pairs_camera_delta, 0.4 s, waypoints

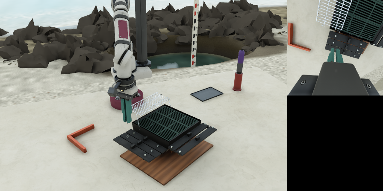R -60 86 1130, 3 88 48, 85 23 -48, 5. Camera 773, -3 -88 -47

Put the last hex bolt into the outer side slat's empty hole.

position x=-24 y=+50 z=+11 rotation rx=-0.5 ry=+0.0 rz=+0.5 grip=-1
